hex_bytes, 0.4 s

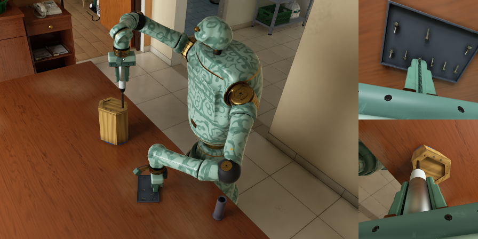R -184 760 1224, -1 100 0, -97 0 -26, 31. L -3 1118 917, 0 100 0, -14 0 99, 2. Base. Camera 1133, 6 62 78, 100 -9 0

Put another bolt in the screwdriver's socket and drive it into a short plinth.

8027F47C0800800800FFF800800800800800800F3F800800800
